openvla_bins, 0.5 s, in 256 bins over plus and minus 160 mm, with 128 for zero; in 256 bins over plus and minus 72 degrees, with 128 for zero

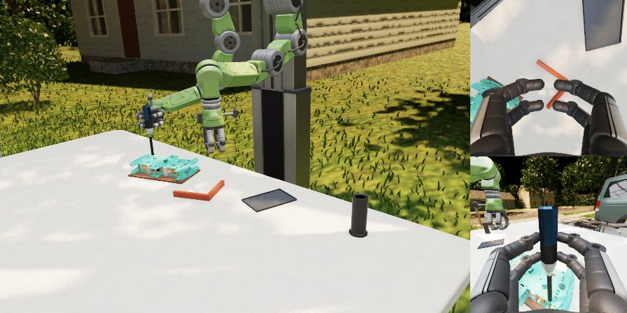R -339 -139 1534, 7 31 -95, -100 7 -5, 21, tips 19 -18 145, 18 19 145, -18 18 145, -18 -18 144. L -67 -15 1294, 5 94 34, 22 32 -92, 12, tips 18 15 131, 18 -14 130, -18 -15 130, -18 14 130. Base. Camera 550, -5 -94 -33

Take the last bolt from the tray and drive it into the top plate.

128 124 127 128 128 128 12 128 128 128 128 128 128 128 128 128 128 128 128 128 128 128 128 128 128 25 128 128 128 128 128 128 128 128 128 128 128 128 128 128 128
